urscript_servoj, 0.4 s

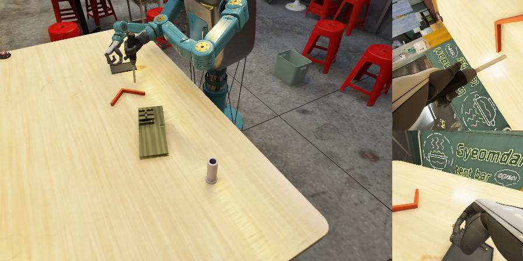R joints 32 20 -12 93 44 -68 21, 575 -169 49, -4 52 -85, 100 5 -2, 0, tips 18 39 106, 19 51 108, 7 45 63. L joints 82 32 -79 120 4 -95 2, 588 160 265, 66 68 -33, -71 71 5, 0, tips 67 -95 78, 21 -31 73, 5 -29 63. Torso joints 255. Base. Camera 839 1181 833, -36 -61 -71, -87 50 1
servoj([0.5515, 0.3489, -0.2064, 1.6223, 0.7664, -1.1827, 0.3632]) # right
rq_move(255) # right
set_thumb([0.018, 0.039, 0.106]) # right
set_index([0.019, 0.051, 0.108]) # right
set_middle([0.007, 0.045, 0.063]) # right
servoj([1.4302, 0.5659, -1.3858, 2.0950, 0.0642, -1.6498, 0.0412]) # left
rq_move(255) # left
set_thumb([0.067, -0.095, 0.078]) # left
set_index([0.021, -0.031, 0.073]) # left
set_middle([0.005, -0.029, 0.063]) # left
set_torso([0.255])
set_base([0.000, 0.000, 0.0000])

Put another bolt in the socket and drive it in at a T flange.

servoj([0.5558, 0.3160, -0.1527, 1.4945, 1.0096, -1.1567, 0.2349]) # right
set_thumb([0.019, 0.043, 0.104]) # right
set_index([0.020, 0.048, 0.105]) # right
servoj([1.3833, 0.4877, -1.3282, 2.1057, 0.0597, -1.7176, 0.2078]) # left
set_thumb([0.065, -0.096, 0.080]) # left
set_index([0.021, -0.031, 0.065]) # left
set_middle([0.005, -0.035, 0.057]) # left
set_base([0.000, 0.000, 0.0004])
